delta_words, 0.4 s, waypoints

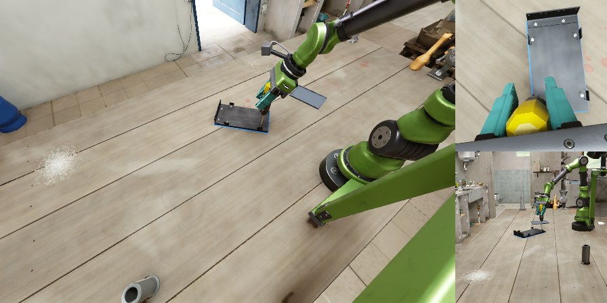R 112 379 431, -47 88 6, 12 0 99, 36. Camera 531, 0 85 52, 100 0 0

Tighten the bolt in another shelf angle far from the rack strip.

R down 5 tipaway 0 close 10
